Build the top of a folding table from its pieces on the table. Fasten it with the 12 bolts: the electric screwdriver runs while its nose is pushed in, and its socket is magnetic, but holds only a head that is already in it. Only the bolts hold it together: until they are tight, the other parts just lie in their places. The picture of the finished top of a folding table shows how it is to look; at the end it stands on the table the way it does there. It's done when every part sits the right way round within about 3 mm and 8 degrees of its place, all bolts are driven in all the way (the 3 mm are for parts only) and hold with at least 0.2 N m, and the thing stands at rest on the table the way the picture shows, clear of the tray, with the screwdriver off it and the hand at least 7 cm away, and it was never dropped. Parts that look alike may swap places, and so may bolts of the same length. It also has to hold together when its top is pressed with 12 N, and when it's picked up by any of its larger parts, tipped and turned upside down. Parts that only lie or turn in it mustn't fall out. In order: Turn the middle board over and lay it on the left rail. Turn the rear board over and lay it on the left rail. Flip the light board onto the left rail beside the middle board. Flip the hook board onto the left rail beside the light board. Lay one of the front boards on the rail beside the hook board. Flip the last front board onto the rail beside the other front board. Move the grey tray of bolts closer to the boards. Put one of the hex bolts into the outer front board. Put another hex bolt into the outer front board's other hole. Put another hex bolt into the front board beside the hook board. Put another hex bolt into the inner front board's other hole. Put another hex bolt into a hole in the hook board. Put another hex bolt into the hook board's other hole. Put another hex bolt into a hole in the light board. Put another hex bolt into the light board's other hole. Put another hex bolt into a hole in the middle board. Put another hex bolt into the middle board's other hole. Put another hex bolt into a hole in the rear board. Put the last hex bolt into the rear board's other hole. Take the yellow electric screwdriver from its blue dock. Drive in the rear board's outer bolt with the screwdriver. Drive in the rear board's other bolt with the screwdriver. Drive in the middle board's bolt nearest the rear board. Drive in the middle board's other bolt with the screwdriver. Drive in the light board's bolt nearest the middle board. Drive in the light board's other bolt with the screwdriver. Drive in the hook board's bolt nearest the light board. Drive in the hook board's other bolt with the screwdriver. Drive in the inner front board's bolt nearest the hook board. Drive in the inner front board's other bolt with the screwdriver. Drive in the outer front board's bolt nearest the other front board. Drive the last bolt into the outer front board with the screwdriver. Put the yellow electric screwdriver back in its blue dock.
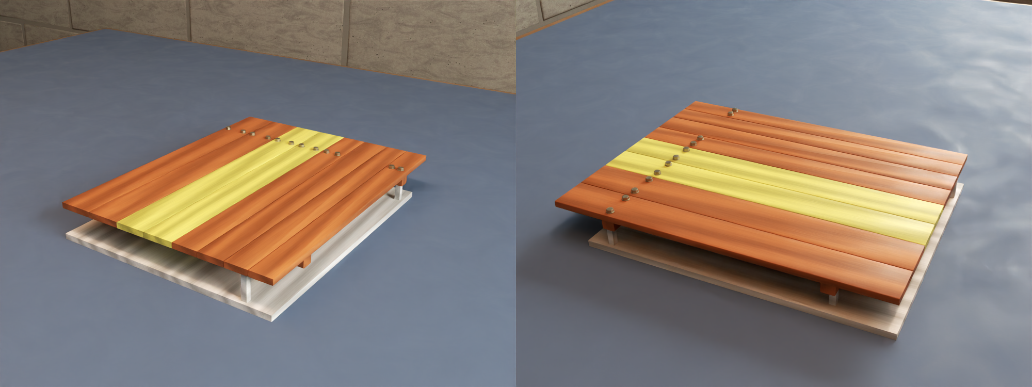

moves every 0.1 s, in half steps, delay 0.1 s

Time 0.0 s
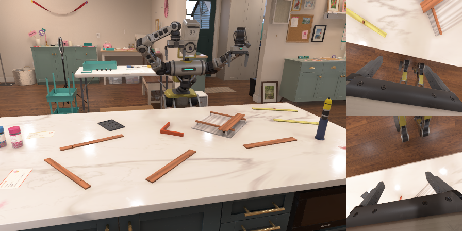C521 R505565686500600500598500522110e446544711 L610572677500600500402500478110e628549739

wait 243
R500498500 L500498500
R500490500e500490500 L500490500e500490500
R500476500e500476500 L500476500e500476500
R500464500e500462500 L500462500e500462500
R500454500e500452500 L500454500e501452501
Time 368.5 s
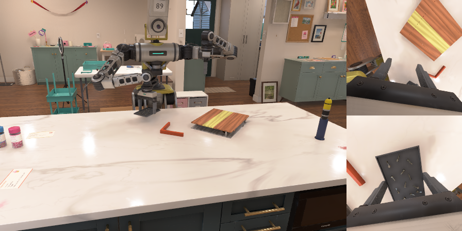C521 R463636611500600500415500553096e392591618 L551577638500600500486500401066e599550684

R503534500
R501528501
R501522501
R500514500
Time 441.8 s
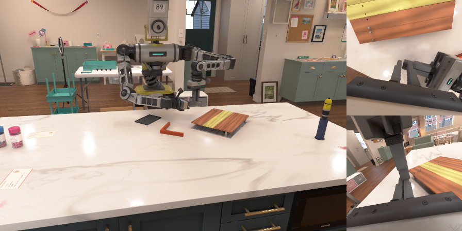C521 R537623626581515557557500418002e431613633 L537620625500600500418500443010e593565670

hold
L500500500500500500490
hold
hold
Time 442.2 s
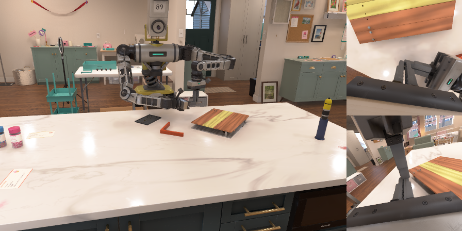C521 R537623626581515557557500418002e431613633 L537620625500600500418500443006e593565670

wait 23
R500500500500500500515
R500500500500500500508
hold
hold
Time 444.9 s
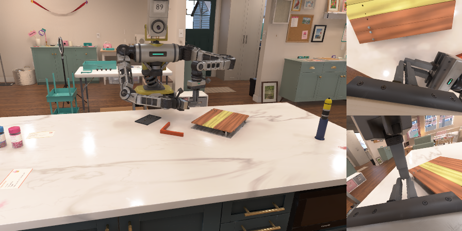C521 R537623626581515557557500418010e431613633 L537620625500600500418500443006e593565670

hold
R493498495 L501496499
R485498489497500500500 L503490500
R468502483489500502500 L514488501500496500500
R450506480477496504500 L531490502500492500500
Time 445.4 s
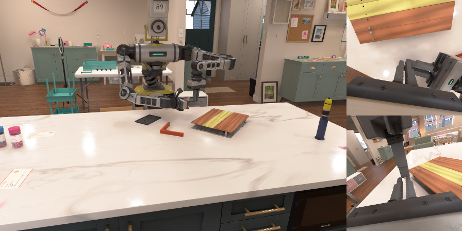C521 R535622625581515557557500418010e430613632 L537619625500600500418499443006e593565670

R433514482459490508500 L556502503500486500500
R421520487441486512500 L576516504500480500500
R411524491431480516500e426470475 L588524505500476500500
R408522491428474516500 L593528505500476500500
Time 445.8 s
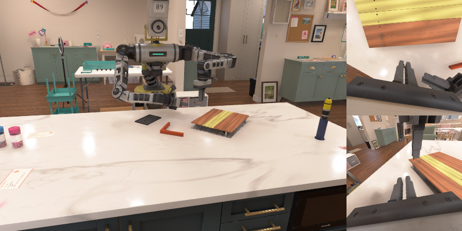C521 R522625621576537554563480425010e417610628 L548619625499600500424499435006e597563679

R407522489431468519500 L595530504500476500500
R409522488434462522500 L592532504501476499500
R409520488438458524500 L581532503500478497500
R407520489440456527500 L566534505499484499500
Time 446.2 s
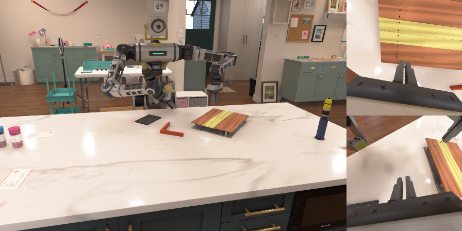C521 R502630619558571540581458458010e403602622 L568625626499600500438500422006e600562690

R406520488445452531500 L544528504500490500500
R406518488449448533500 L521522503500494500500
R409518488454448536500 L507512499
R413518490460450536500
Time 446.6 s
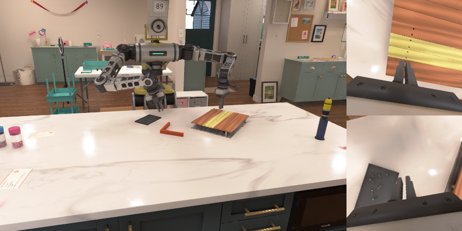C521 R481634617529594520595470506010e395593618 L578632626499600500445500417006e600562694

R430522493470458532500
R448530499482470525500 L497500500
R469530501491484514500
R484524503497494505500
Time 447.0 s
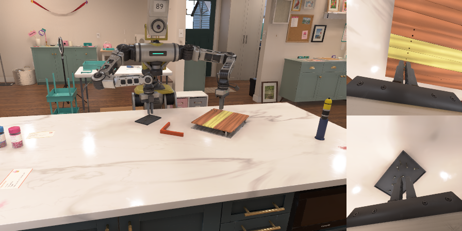C521 R466639616503600502592497540010e392588616 L579632626500600500445500417006e600562694

R496514504
hold
hold
R501500501500500500500
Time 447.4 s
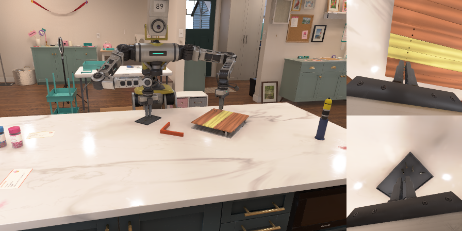C521 R464642616500600500591500542010e391589617 L578632626500600500445500417006e600562694

hold
R500500500
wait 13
R500502500
R498504504 L499502499
R497506508 L497504497
R495508512 L496506496
